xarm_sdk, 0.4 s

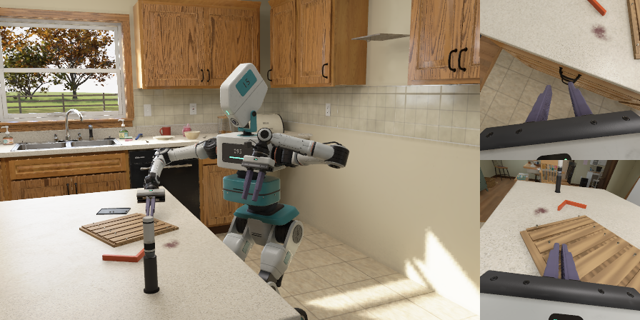R 542 -199 42, 64 63 -44, 70 -71 -1, 6. L 419 268 171, 42 0 -91, 0 -100 0, 40. Base. Camera 1758 1255 594, -78 -60 -16, -61 79 -1
right.set_servo_cartesian([541.9, -198.8, 41.6, -179.2, -64.0, 44.0])
right.set_gripper_position(39)
left.set_servo_cartesian([418.6, 268.1, 171.1, 180.0, -25.1, -0.2])
left.set_gripper_position(263)
base.move(0.0, 0.0, 0.0)

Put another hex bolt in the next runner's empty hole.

right.set_servo_cartesian([540.3, -200.4, 38.8, -178.5, -71.5, 43.1])
right.set_gripper_position(0)
left.set_servo_cartesian([418.9, 268.0, 170.9, 180.0, -25.1, -0.2])
